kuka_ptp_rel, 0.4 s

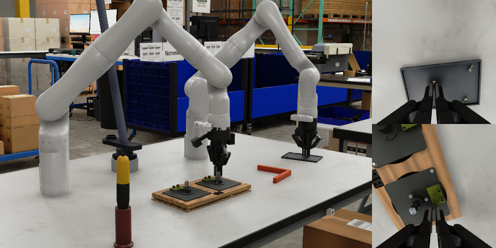R joints 50 45 -3 87 3 47 15, 385 89 823, 1 0 -100, -94 35 0, 6. L joints -62 45 -26 105 32 37 99, 378 647 788, 0 0 -100, -99 -14 0, 2. Camera 1469 -1156 1275, -69 70 -18, 71 71 1

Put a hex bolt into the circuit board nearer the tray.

R: PTP_REL {A1 0.04, A2 0.12, A3 0.01, A4 0.05, A5 0.01, A6 -0.18, A7 -0.05}
R: GRIP(0.0)
L: GRIP(0.0)
